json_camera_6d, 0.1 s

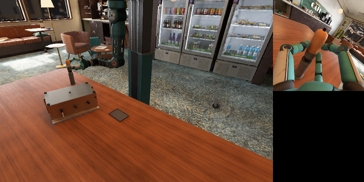R -576 -222 1266, -98 11 -16, -20 -47 86, 31, tips 0 -36 152, 15 8 148, -16 9 148. Base. Camera 616, 1 -87 -50
{"arm": {"position": [-0.576, -0.222, 1.266], "rotation": [-0.018, -0.877, -0.481, -0.196, -0.469, 0.861], "gripper": 0.031, "thumb": [0.000, -0.036, 0.152], "index": [0.015, 0.008, 0.148], "middle": [-0.016, 0.009, 0.148]}, "base": [0.000, 0.000, 0.000]}

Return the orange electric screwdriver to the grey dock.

{"arm": {"position": [-0.577, -0.223, 1.266], "rotation": [-0.015, -0.878, -0.478, -0.195, -0.466, 0.863], "gripper": 0.030, "thumb": [0.000, -0.037, 0.152], "index": [0.016, 0.008, 0.148], "middle": [-0.017, 0.009, 0.148]}, "base": [0.000, 0.000, 0.000]}
